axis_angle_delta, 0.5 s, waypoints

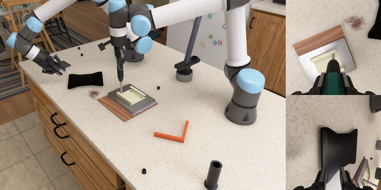R 598 -412 87, -62 35 -70, -61 35 71, 24. L 427 -63 214, 0 0 -100, -37 -93 0, 29. Camera 1036 817 761, -54 -62 -57, -76 65 1

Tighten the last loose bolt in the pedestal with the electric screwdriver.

right position: 0.0 0.0 0.0
left position: -0.1 0.1 2.1; rotation: -0.07 -0.77 -0.63 0.2; gripper: 0.0
